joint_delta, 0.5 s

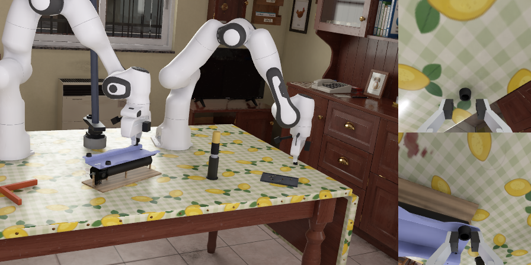R joints 60 14 1 137 0 29 15, 310 78 119, 0 0 -100, -71 70 0, 17. L joints -36 34 -15 123 19 26 -21, 402 802 31, 0 -1 -100, -71 71 -1, 32. Camera 2086 -572 699, -85 44 -27, 44 89 9

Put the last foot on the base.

R500500500500500500500497 L493521510493508484494500
